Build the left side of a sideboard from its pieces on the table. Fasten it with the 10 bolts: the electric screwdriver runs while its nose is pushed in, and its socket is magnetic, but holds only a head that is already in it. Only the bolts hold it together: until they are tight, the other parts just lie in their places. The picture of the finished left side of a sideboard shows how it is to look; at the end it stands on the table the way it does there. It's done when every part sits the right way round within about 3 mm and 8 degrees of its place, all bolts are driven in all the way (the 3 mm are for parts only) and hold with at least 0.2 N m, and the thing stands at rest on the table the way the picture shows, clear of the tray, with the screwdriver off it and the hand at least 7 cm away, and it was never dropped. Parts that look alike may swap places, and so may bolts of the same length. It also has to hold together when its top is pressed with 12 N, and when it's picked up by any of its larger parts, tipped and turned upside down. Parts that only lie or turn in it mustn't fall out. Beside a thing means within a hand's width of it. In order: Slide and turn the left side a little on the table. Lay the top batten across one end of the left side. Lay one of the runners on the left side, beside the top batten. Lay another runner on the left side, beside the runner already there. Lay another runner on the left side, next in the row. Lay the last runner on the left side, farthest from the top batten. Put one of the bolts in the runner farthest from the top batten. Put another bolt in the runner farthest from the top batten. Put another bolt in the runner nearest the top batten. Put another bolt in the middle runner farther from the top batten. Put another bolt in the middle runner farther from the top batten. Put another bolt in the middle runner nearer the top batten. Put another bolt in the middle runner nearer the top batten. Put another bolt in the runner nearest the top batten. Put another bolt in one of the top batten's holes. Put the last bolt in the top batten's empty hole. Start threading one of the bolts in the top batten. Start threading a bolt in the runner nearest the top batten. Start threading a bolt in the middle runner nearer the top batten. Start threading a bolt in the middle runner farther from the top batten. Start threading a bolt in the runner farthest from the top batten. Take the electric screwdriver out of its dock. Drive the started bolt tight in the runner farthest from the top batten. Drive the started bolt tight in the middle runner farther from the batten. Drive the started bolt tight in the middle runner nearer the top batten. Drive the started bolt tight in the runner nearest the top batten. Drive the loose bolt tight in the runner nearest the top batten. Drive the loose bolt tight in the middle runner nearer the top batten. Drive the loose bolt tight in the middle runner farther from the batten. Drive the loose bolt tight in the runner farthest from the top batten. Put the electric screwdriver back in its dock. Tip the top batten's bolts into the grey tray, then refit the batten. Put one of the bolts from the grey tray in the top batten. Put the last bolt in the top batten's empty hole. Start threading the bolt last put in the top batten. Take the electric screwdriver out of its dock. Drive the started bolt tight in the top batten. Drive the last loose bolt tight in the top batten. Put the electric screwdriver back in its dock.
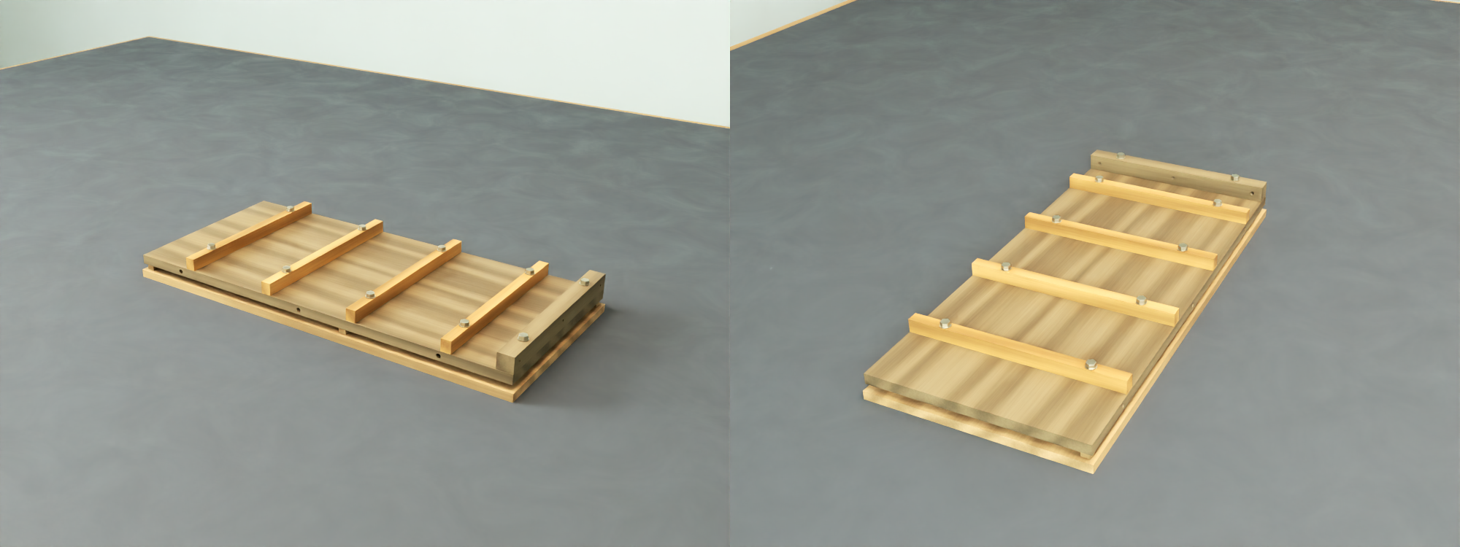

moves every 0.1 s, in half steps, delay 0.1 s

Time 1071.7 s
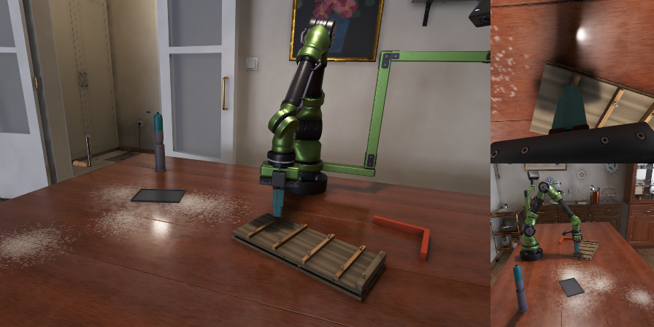C516 R522586423500600499592500462000e551471468

R500506502502602500500
R500506500500602500500
R500506500500604500500e529510482
R500506502500604500500
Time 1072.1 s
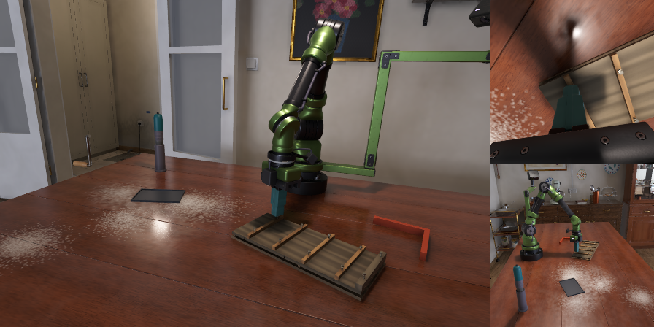C516 R522586423499600500540500408000e556473465

R500506502500602500500
R500506502500602500500
R502506500500604500500
R502508500500604500500
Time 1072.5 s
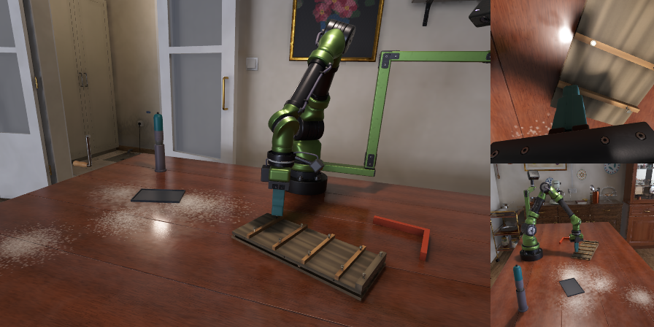C516 R522586423499600500465500406000e562475463

R500506500500590500500e536520477
R500504502500552500500
R502500502500518500530
R502496500
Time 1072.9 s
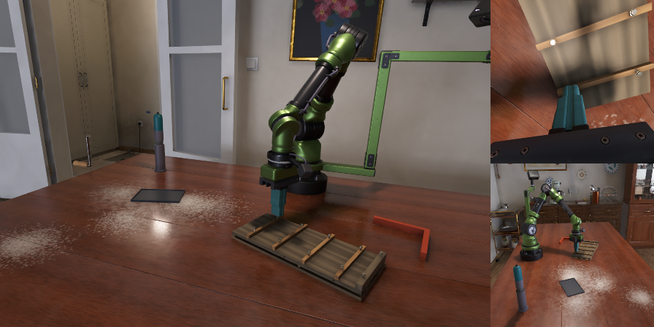C516 R522586423500600500424500435000e567477460

R500492500
hold
hold
hold
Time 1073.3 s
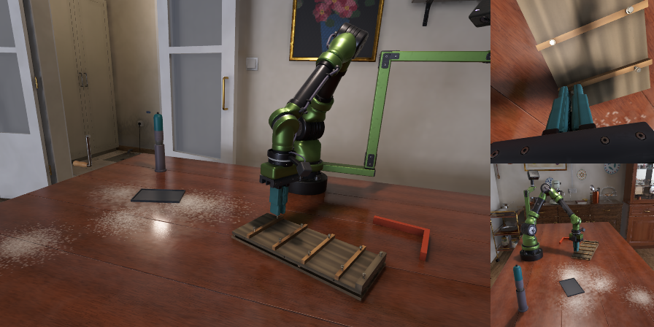C516 R522585424500600501423500436022e567477461

hold
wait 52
R500500500500492500500
R500498500500478500500
R500498498500454500500
